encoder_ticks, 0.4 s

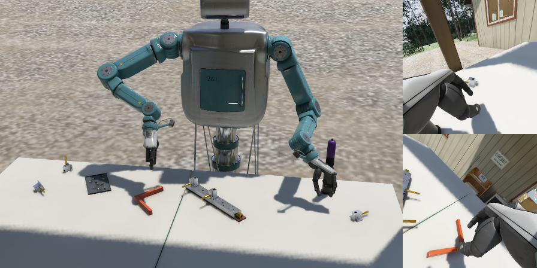R joints 53 61 -85 119 8 -54 80, 454 -238 899, 17 3 -98, 98 10 17, 25, tips 15 19 124, 15 74 126, 7 44 74. L joints 2 28 -8 96 -20 -70 110, 463 444 829, 48 2 -88, -13 -99 -9, 13, tips 16 -28 123, 16 -69 124, 6 -44 72. Torso joints 379. Base. Camera 2077 272 1841, -89 -17 -43, -18 98 -2
2654,2742,1078,3407,2136,1433,2957,25,15,19,124,15,74,126,7,44,74,2075,2364,1953,3145,1824,1255,3299,13,16,-28,123,16,-69,124,6,-44,72,379,0,0,2048

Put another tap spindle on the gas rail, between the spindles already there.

2644,2810,1079,3403,2112,1543,2931,25,15,20,124,15,75,126,7,44,73,2150,2249,2011,2937,1601,1275,3623,24,15,-20,125,15,-74,125,6,-44,74,379,0,0,2048
